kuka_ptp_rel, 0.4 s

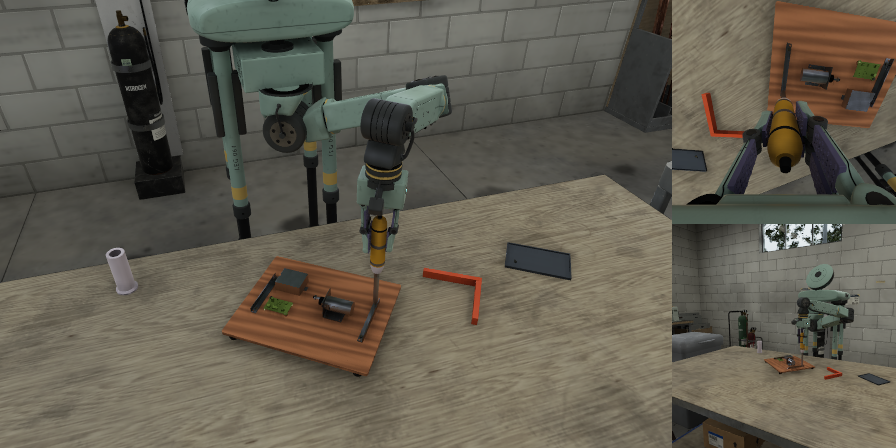R joints -64 105 73 102 70 102 -14, 685 78 196, -1 -1 -100, -49 -87 2, 29. Torso joints 591. Base. Camera 1392 -207 779, -78 22 -58, 28 96 -1

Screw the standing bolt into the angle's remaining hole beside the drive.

PTP_REL {A1 -0.04, A2 -0.31, A3 0.35, A4 0.24, A5 0.34, A6 -0.31, A7 -0.02}
GRIP(0.1)
